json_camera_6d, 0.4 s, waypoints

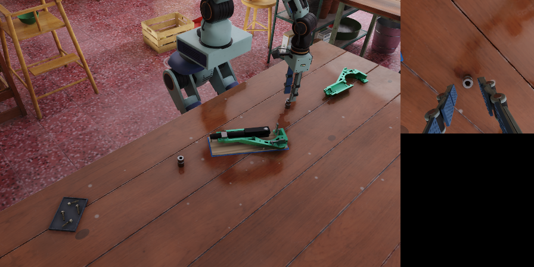R 354 -161 1369, 0 74 67, -20 -66 72, 43. Base. Camera 880, 0 -74 -68
{"arm": {"position": [0.354, -0.161, 1.369], "rotation": [-0.981, 0.131, -0.145, -0.195, -0.661, 0.725], "gripper": 0.043}, "base": [0.000, 0.000, 0.000]}

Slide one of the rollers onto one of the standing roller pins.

{"arm": {"position": [0.355, -0.136, 1.393], "rotation": [-0.981, 0.131, -0.145, -0.195, -0.661, 0.725], "gripper": 0.033}, "base": [0.000, 0.000, 0.000]}
